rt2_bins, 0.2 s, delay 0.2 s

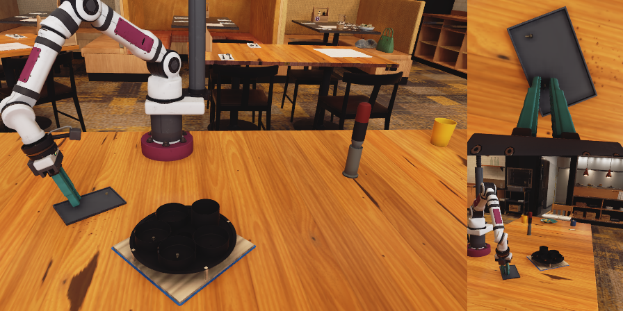R 313 -215 18, -4 34 -94, 99 14 1, 13. Camera 1101 59 519, -89 13 -44, 13 99 4

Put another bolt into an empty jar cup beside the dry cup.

0 128 127 137 122 124 138 215
